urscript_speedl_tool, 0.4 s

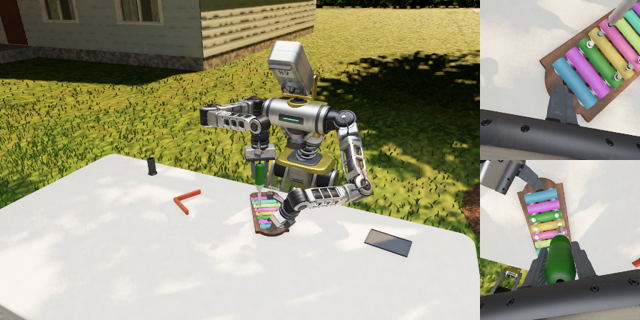R 65 641 1202, 0 100 0, -99 0 -10, 36. L 108 805 1087, -37 85 38, 72 0 69, 0. Base. Camera 835, -1 43 90, 100 2 0

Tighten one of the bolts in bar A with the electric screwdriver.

speedl(in_tool([0.000, 0.000, 0.000, 0.00, 0.00, 0.00]), a=5) # right
rq_move(195) # right
speedl(in_tool([0.000, 0.000, 0.000, 0.00, 0.00, 0.00]), a=5) # left
rq_move(255) # left
set_base([0.000, 0.000, 0.000])
